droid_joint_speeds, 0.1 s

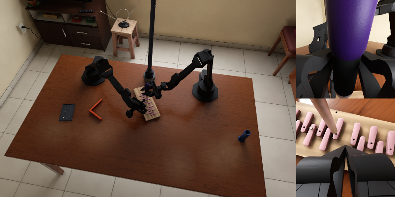R joints 51 43 68 38 71 79, 303 19 29, -44 38 -82, 66 75 0, 0. L joints 65 11 128 0 -49 0, 277 1 184, 42 -91 0, -91 -42 0, 29. Camera 1114 200 1395, -54 -10 -83, -18 98 -1

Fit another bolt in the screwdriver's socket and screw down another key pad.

[0.00, 0.00, 0.00, 0.00, 0.00, 0.00, 1.00, 0.00, 0.01, 0.00, 0.00, -0.01, 0.00, 0.71]
